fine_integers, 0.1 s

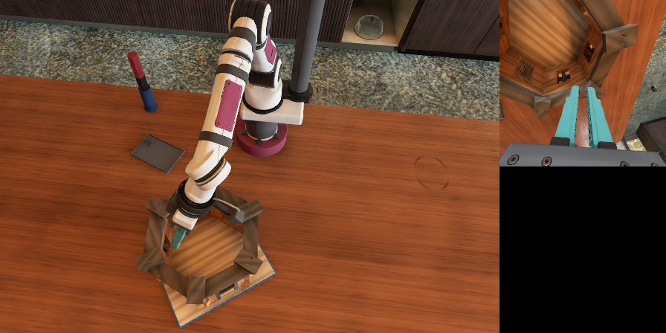R 469 -133 237, 18 -32 -93, 95 -18 25, 12. Camera 707 46 936, -53 -6 -85, -12 99 0
46870,-13283,23687,21606,17273,-874,1195

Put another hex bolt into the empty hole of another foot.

42713,-15622,23205,23059,15867,465,1195
